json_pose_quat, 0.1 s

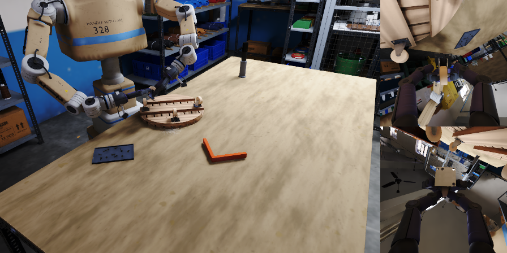R 476 -73 153, 30 94 13, -88 33 -35, 7, tips 0 -10 145, 0 14 145. L 488 -54 136, -7 -82 -57, 88 -32 36, 40, tips 0 29 146, 0 -28 147. Base. Camera 1388 -650 606, -64 57 -51, 67 74 0
{"right": {"position": [0.476, -0.073, 0.153], "rotation": [0.677, -0.478, 0.454, 0.328], "gripper": 0.007, "thumb": [0.000, -0.010, 0.145], "index": [0.000, 0.014, 0.145]}, "left": {"position": [0.488, -0.054, 0.136], "rotation": [0.381, 0.770, 0.438, -0.263], "gripper": 0.040, "thumb": [0.000, 0.029, 0.146], "index": [0.000, -0.028, 0.147]}, "base": [0.000, 0.000, 0.000]}

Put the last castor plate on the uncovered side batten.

{"right": {"gripper": 0.000, "thumb": [0.000, 0.009, 0.135], "index": [0.000, -0.017, 0.128]}, "left": {"gripper": 0.031, "thumb": [0.000, 0.024, 0.146], "index": [0.000, -0.024, 0.147]}, "base": [0.000, 0.000, -0.001]}
